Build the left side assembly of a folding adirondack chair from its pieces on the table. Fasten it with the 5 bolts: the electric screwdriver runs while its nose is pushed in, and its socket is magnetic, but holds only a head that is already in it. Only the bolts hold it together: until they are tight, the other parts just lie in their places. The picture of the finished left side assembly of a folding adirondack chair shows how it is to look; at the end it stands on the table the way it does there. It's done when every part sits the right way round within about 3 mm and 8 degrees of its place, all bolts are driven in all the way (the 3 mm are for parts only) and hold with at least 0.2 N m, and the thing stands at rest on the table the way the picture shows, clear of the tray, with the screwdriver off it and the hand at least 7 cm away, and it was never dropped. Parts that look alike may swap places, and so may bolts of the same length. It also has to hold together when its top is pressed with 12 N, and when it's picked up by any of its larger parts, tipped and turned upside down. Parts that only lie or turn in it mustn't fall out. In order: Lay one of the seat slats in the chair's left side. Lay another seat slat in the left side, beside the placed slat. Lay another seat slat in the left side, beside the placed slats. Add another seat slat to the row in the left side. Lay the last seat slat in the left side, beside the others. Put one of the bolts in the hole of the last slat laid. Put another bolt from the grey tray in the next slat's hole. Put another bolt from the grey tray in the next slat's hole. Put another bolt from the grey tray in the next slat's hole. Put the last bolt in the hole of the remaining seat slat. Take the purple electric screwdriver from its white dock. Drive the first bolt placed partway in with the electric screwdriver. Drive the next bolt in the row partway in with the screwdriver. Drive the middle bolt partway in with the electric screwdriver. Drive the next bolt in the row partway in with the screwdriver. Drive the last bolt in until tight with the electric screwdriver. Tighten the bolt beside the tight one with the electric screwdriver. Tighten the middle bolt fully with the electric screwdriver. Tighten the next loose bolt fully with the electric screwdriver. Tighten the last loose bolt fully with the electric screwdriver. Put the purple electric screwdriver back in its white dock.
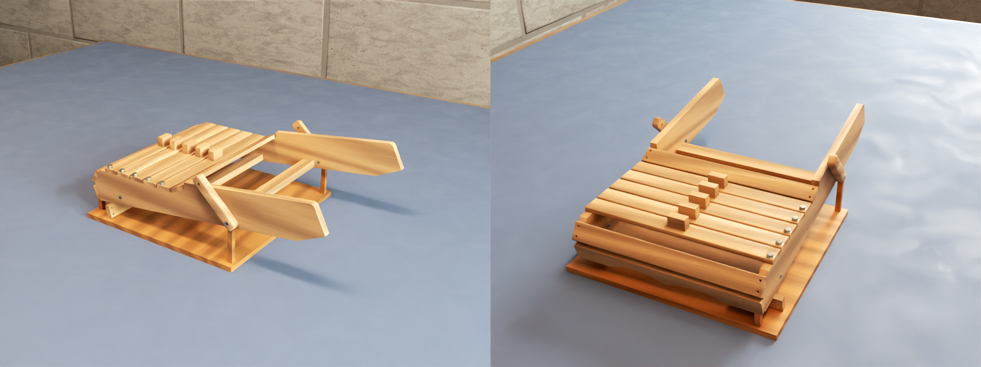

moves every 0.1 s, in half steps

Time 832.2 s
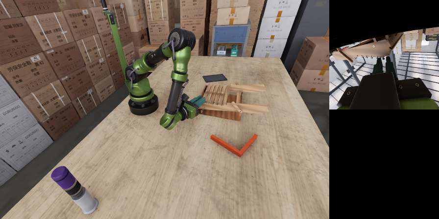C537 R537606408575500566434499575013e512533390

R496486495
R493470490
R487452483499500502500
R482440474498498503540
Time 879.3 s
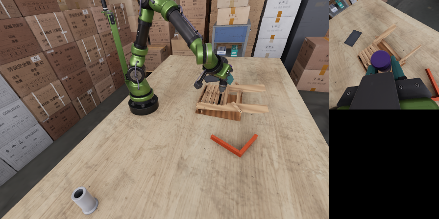C537 R560580401554569548561507421039e487501426

R522508496501500526500
R525510496502502528500
R525512496502502528500
R522512496501500526500
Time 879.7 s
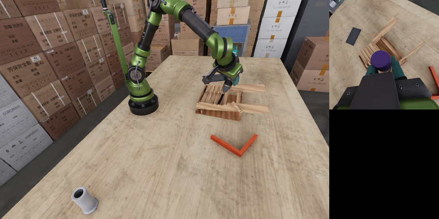C537 R565581401540577550559520422039e496505426

R520510497501500523500
R516510499501500518500
R511508498501500516500
R507504497502500511500
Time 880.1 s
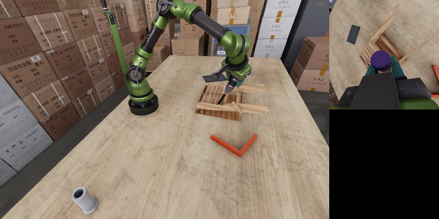C537 R569583400529581551556529422039e504510425

R504500498
R503494500
R500490500
R496486502500500497500
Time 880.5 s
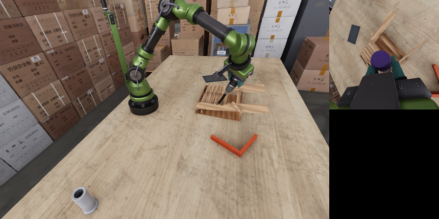C537 R570582400527582551555531422039e505511425

R490482503499500492500
R479480505497500483500
R469478505498500476500
R463478507497500470500
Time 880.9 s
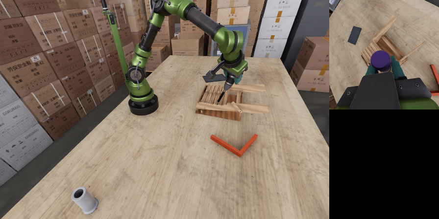C537 R566578401537579550558523422039e496505426

R459480509497500470500
R455484507497500470500
R459488505497500473500
R468490504498500479500
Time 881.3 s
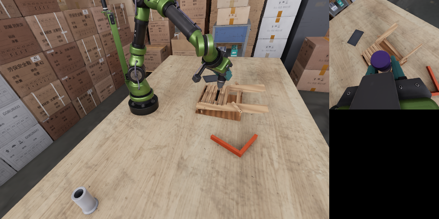C537 R557575403554570548561507421039e480498426

R476494505498498486500
R485496504498498489500
R490500503
R494500501500500497500
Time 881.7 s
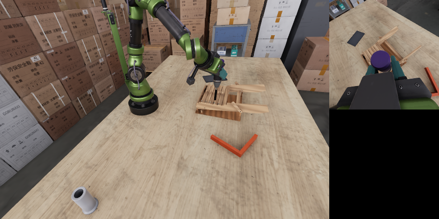C537 R553574403559565547562501421039e474497426

R497502500
hold
hold
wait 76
R500500500
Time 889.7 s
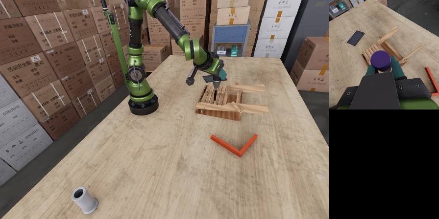C537 R553575404559565547562500421039e474497426

R500504500
R500508500
R500506500
R500504500
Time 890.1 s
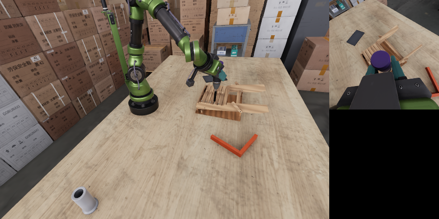C537 R553576404559565547562500421039e475497426

R501504498
R501504498
R501502498
R500504500
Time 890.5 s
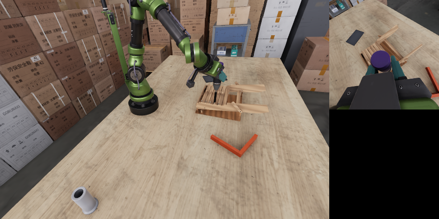C537 R553577403559565547562500421039e476497426

R499506502
R499506502
R499506502
R499508502
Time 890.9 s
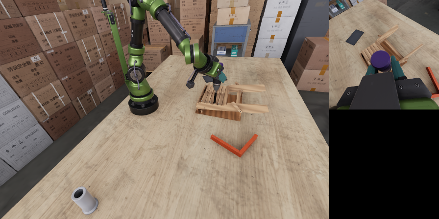C537 R553578404560565547562500421039e476497426

R500508500
R500510500
hold
hold
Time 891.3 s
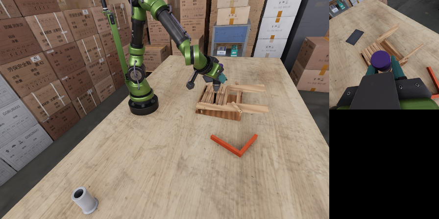C537 R553579404559565547562501421039e477498426

R500506500
hold
hold
hold
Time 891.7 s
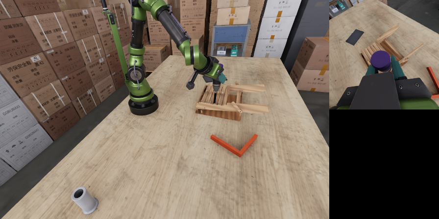C537 R553579404559565547562501421039e478498426

R500506500
hold
hold
hold
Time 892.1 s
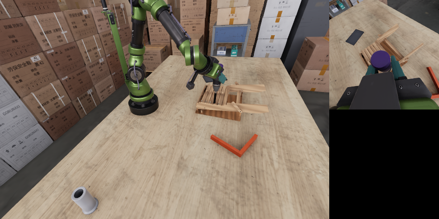C537 R553579404559565547562501421039e478498426

hold
R500506500
hold
hold
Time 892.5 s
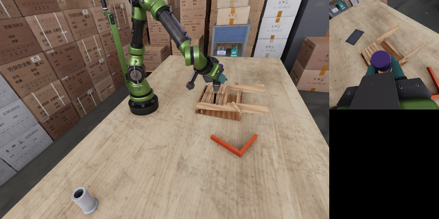C537 R553579404559565547562501421039e478498426

R500506500
hold
R499506502
hold
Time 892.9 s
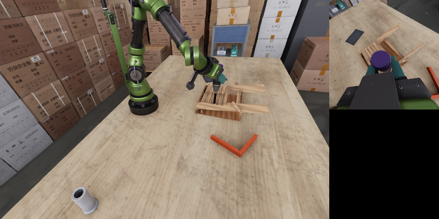C537 R553579404560565547562501421039e478498426

hold
hold
R500506500
hold
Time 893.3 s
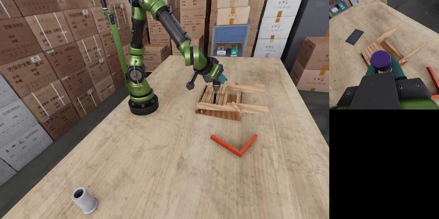C537 R553580404560565547562501421039e478498426

hold
hold
hold
hold
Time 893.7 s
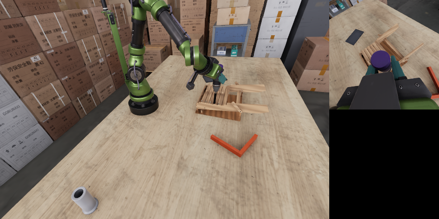C537 R553580404559565547562501421039e478498426

hold
hold
hold
hold
